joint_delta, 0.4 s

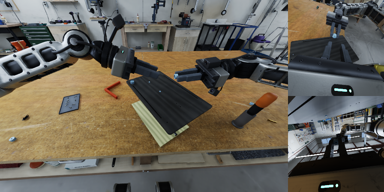R joints 99 70 -104 107 -5 53 -94, 410 -135 259, 0 99 -14, -100 -1 -5, 16. L joints 84 41 -72 112 -60 41 -29, 401 -45 282, 1 -93 -37, -100 -1 0, 27. Torso joints 310. Base. Head -2 42. Camera 123 -3 430, 74 -3 -67, -3 -100 0

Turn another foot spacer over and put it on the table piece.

R444483538544596439447484 E500500
